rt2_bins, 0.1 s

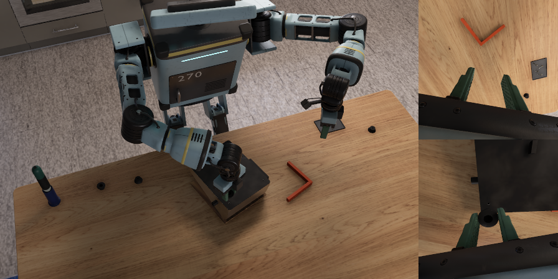R 543 -47 948, 0 0 -100, -49 87 0, 32. L 469 329 1066, 0 0 -100, -87 50 0, 48. Base. Camera 1318 -335 2300, -59 17 -79, 31 95 -2

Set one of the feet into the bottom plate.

0 128 128 125 128 128 128 255 128 128 128 128 128 128 143 128 128 128
